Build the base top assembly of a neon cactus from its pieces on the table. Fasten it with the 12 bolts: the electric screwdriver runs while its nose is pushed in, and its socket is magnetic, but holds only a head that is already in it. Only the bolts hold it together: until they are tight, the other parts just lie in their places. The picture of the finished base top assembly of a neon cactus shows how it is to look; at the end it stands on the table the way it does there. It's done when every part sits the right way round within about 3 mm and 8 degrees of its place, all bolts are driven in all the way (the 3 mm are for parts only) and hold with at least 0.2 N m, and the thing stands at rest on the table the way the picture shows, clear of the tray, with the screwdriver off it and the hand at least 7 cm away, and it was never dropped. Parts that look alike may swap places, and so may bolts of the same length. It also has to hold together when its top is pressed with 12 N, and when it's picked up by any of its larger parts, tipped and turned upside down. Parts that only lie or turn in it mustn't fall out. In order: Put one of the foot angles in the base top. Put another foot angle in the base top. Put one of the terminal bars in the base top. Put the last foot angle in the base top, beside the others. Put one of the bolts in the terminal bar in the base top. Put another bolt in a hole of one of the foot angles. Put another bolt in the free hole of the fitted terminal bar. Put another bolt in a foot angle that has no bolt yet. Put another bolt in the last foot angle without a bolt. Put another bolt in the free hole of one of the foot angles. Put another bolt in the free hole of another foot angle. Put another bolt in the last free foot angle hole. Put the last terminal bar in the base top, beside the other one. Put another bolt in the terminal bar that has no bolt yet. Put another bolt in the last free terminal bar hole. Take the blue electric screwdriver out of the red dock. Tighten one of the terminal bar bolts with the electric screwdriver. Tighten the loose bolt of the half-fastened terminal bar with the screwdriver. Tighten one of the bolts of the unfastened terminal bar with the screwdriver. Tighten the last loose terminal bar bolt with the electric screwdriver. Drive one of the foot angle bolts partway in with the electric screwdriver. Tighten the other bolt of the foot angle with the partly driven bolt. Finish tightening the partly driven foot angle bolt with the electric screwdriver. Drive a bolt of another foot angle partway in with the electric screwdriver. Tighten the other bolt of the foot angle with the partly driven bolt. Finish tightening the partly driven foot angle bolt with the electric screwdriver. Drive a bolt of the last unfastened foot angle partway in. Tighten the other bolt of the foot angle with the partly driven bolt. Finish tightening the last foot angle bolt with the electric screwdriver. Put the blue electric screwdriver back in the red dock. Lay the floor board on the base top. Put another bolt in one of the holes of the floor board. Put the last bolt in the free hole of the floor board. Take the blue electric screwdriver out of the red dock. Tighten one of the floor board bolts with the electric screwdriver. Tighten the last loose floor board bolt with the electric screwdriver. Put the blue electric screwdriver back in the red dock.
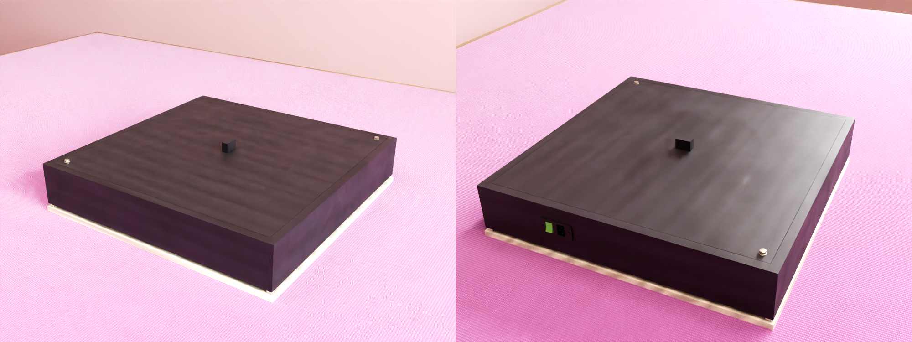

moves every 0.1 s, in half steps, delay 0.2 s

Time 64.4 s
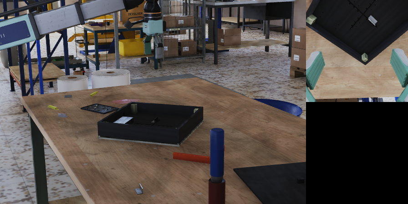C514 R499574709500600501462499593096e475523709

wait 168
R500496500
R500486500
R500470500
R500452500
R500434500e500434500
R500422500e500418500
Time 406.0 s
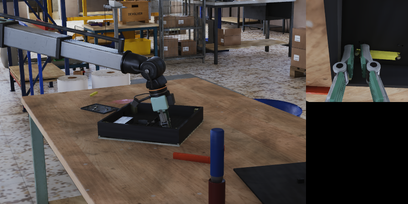C514 R510635678521598498519498598010e476575690

hold
hold
hold
hold
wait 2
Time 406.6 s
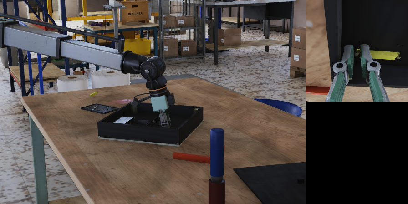C514 R510635678521598498519498598010e476575690

hold
hold
hold
hold
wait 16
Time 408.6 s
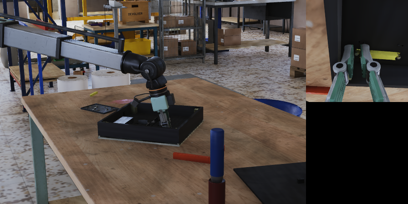C514 R510635678521598498519498598010e476575690

hold
hold
hold
hold
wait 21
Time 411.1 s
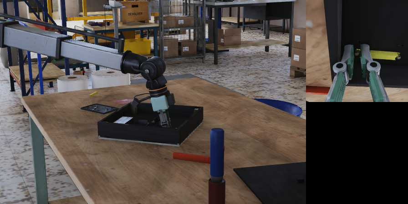C514 R510635678521598498519498598010e476575690

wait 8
R500498500
R500492500
R500480500
R500468500
R492454509501496503500
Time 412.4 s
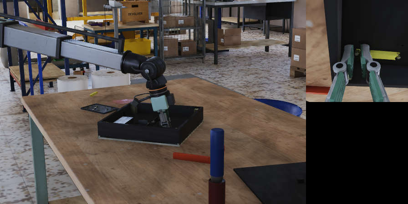C514 R510634678521598498519498598010e476575690

R483440522501490507500
R467436546502482513500
R449440570503472520500
R436452588501464526500
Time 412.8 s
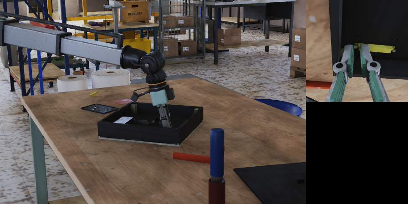C514 R509630678520598498518498598010e476569691

R430460598499460530500
R429468600498458531500
R430476603498458531500
R430482603496458532500
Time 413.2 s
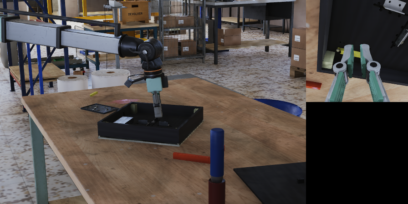C514 R501620690508600501501499600010e473561700

R430484603494458531500
R429486600492458530500
R429488600492460530500
R428490599490460529500
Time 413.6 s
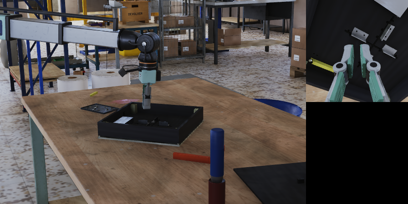C514 R491617704494600500481499598010e471558716

R428492599488460530500
R429496600486458529500
R429498600484458528500
R429500600482458527500
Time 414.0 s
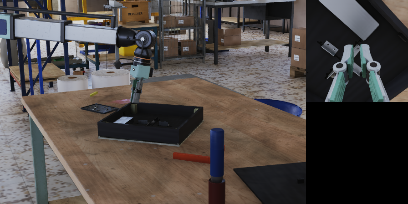C514 R479615722478597491458499591010e468558734

R427500601482458524500
R428500599482458524500
R428502599480458523500
R429502598478458522500
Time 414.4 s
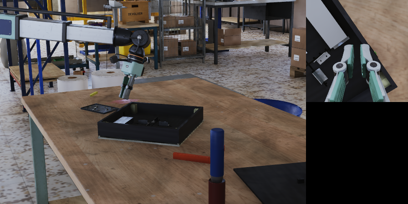C514 R468615737468592476439500579010e462560755

R429504598477458521500
R430504596476458518500
R430504596474458517500
R431504597473460515500
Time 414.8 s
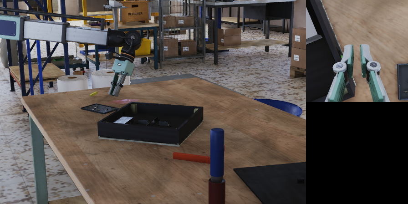C514 R457615752465584459423499564010e452564776

R432506595473460515500
R436508597473460512500
R438514598473458512500
R437520600471458511500
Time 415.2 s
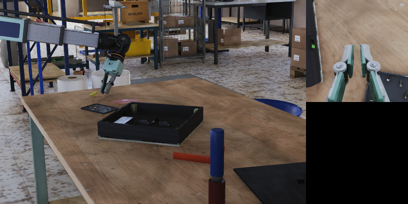C514 R447616767470574440411500545010e440570798

R433524598470458508500
R431532597471458507500
R430538598470458504500
R437548591473462503500
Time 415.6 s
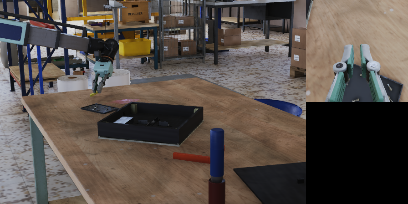C514 R438618780479564426404500527010e425577819

R447560578476468502500
R464564555483478502500
R480562532
R491550516497494501500
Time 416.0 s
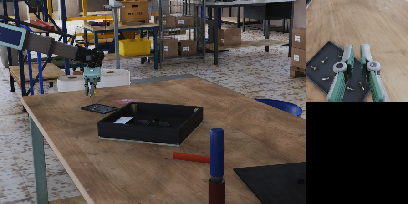C514 R427625796497550413400500504010e408589836

R497538505
R499526502
R500518500
hold
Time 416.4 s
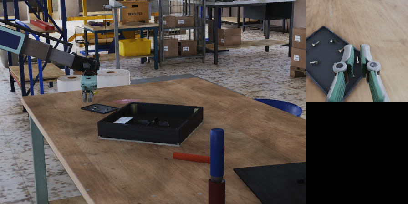C514 R425633800502546411400500498010e403598840

hold
hold
hold
hold
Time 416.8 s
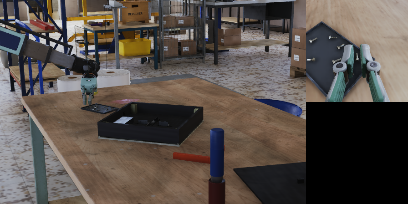C514 R425636800502546411400500498010e403600840

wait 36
R500502500
R501504498500502500500
R501508498
R502512497500504500500
R500514496500504500500
R500514496500504500500
R501512498
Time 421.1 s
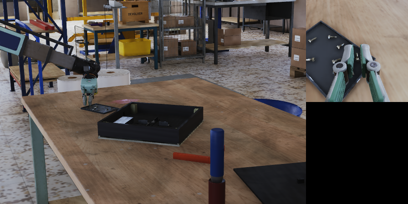C514 R425637800501546411400499499010e404601840

R501508498
R500506500
hold
R502502501
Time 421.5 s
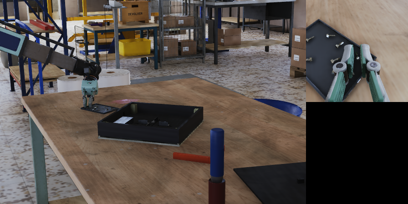C514 R425639799499546411400499501010e405602840

R504500500
hold
R504500500
R504500500
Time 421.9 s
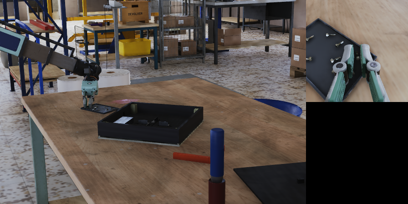C514 R425639800499546411400499501010e405603840

R504500500
hold
hold
R498500499
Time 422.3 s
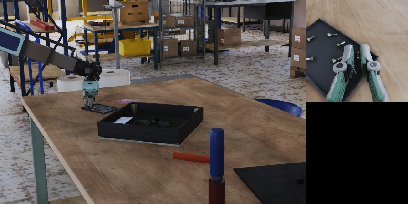C514 R426639800499546411400499501010e406603840

R496500500
hold
R497502501
hold
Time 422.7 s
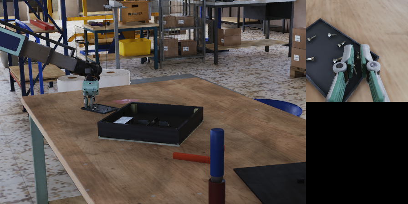C514 R426639799499546411400499501010e406603840

R500504500
R500504500
R500504500
hold
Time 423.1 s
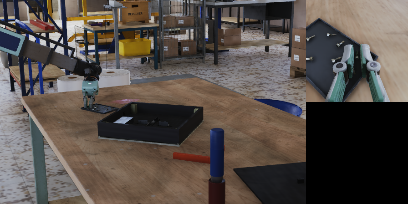C514 R425640799499546411400499501010e406603840

R500504500
R500500500
hold
hold
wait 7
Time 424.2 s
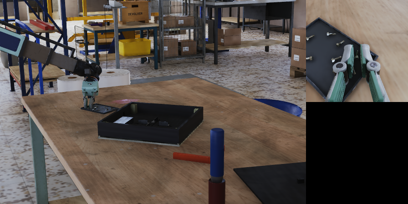C514 R425640799499546411400500501010e406603840

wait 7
R500500500500500500490
hold
hold
hold
hold
hold
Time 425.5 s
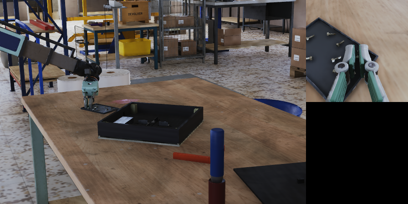C514 R425640799499546411400500501006e406603840

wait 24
R500498500
R500494500
R500486500
R500474500
R501462498
R502446492503504499500
R507436483507510499500
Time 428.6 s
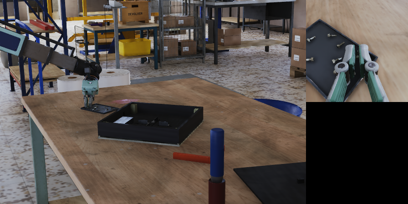C514 R425638800499546411400499501006e406602840

R515432469512516500500
R521436463514520499500
R522448464514520499500
R518462471512516500500
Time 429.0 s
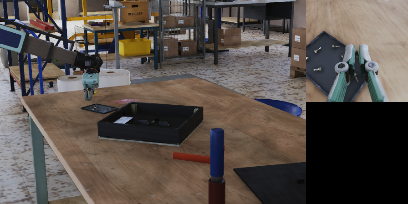C514 R426629798496549413400500504006e407593837

R511478481
R506490490503506499500
hold
hold
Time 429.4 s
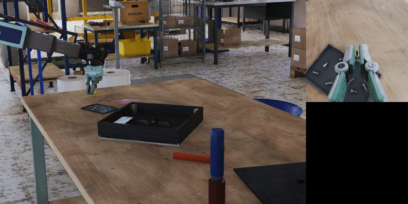C514 R429623793488555417401499514006e414584831

hold
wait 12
R502496497502502501500
R508492491504506500500
R516486479508512498500
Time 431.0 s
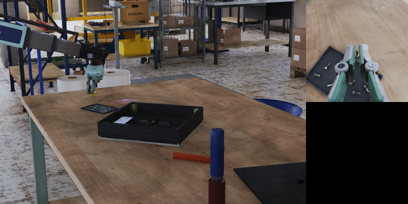C514 R430622792487555418401500515006e414584830

R523478467513520498500
R530472455518526496500
R537468443522532494500
R541466436526536491500
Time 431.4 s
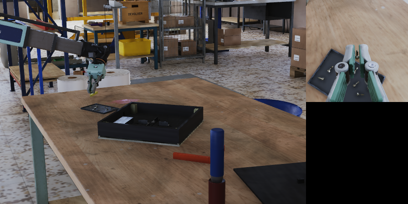C514 R431620790484558420402500520006e418581827

R541470431527538490500
R542474430527540490500
R545478429525540489500
R547480430524540486500
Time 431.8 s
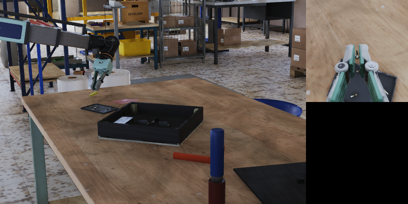C514 R436616782474567430406499534006e429572814

R545484429525540484500
R542486430523540483500
R542490430522540482500
R546490432521540480500
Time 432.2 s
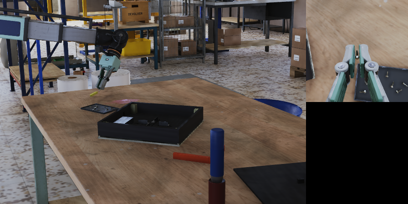C514 R444612770465578449417499556006e439564797

R547490430521540480500
R548490428520540477500
R546490427520540477500
R546492427518540476500
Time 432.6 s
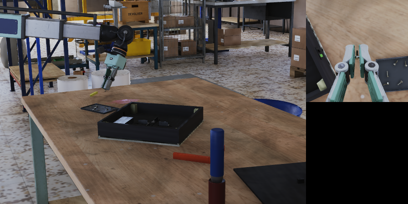C514 R451611759464587466431499572006e446559779

R546494427516540477500
R549496426514540476500
R549498426512540475500
R549500426511540472500
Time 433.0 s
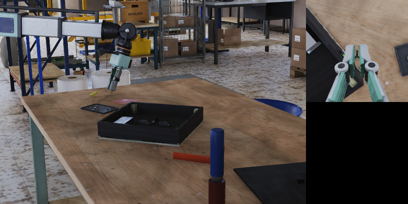C514 R458609748469594483447499585006e450554761

R548502428511540472500
R549504426510540471500
R550506427507540472500
R550508427505542471500
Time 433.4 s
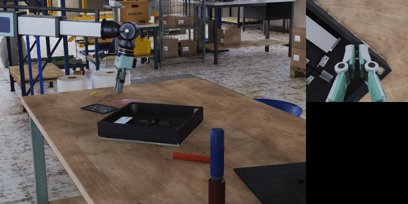C514 R465609737480598494466499594006e452552746

R550510427505542471500
R551512426503540470500
R550514425501540470500
R550520425499540469500
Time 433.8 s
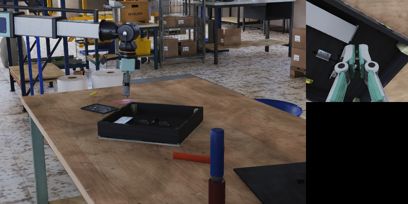C514 R473610726494600501488499599006e452552733

R550526425498540471500
R548536428498538471500
R545550433497536473500
R534558448496528479500
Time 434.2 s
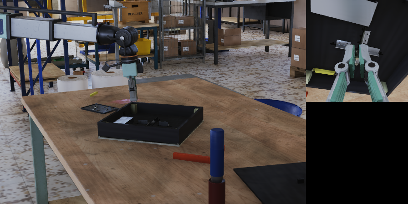C514 R480613714510600501509499600006e451555723

R521558466496518486500
R510548483
R503536495499504497500
R501526498
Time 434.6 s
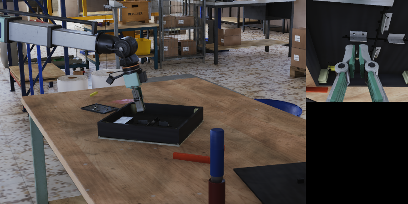C514 R486620706521598497524498597006e451562717

R500518500
hold
R500506500
hold
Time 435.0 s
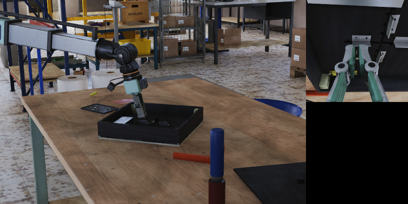C514 R487626705522597496527498596006e451567717

hold
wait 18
R500506500
R500516500
R500524500
